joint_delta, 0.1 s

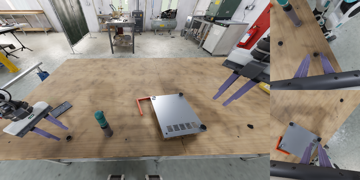R joints 113 71 -90 116 -73 106 -73, 369 -331 267, 0 0 -100, -87 -50 0, 24. L joints 100 92 -114 115 -76 75 -85, 314 364 72, -8 -33 -94, -97 25 0, 40. Torso joints 323. Base. Head 0 45. Camera 151 0 535, 71 0 -71, 0 -100 0

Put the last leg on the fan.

L471486482501484452503500 B500500500
